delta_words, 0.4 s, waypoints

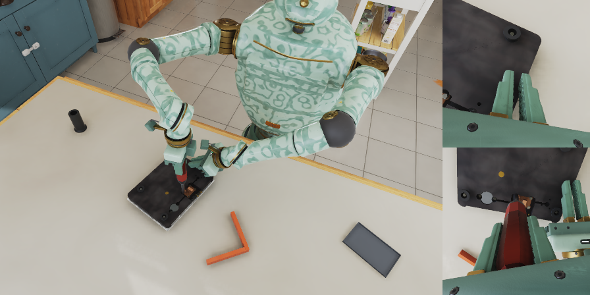R -87 735 520, -1 100 0, 22 0 98, 29. L -60 865 627, -71 63 30, 39 0 92, 9. Base. Camera 1671, 3 78 63, 100 -4 0

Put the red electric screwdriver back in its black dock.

R up 2 tipaway 0 close 9 L down 3 tipaway 0 open 1 B500500500
